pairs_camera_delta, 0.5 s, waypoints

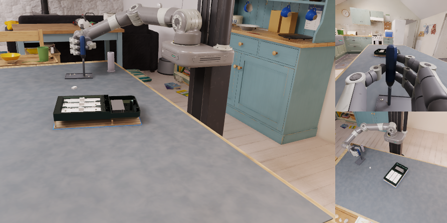R -457 -346 1676, 26 39 -88, -96 6 -26, 21, tips 0 -24 175, 30 20 178, 0 20 178, -30 21 178. Base. Camera 490, 5 -93 -37

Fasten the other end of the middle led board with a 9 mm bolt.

position x=-1 y=-2 z=+6 rotation rx=+0.1 ry=-0.1 rz=+0.0 grip=-15 thumb thumb_x=+0 thumb_y=+18 thumb_z=-7 index index_x=+0 index_y=-10 index_z=-3 middle middle_x=+0 middle_y=-11 middle_z=-3 ring ring_x=+0 ring_y=-10 ring_z=-3 | base forward=+0 left=+0 turn_left=+0.0
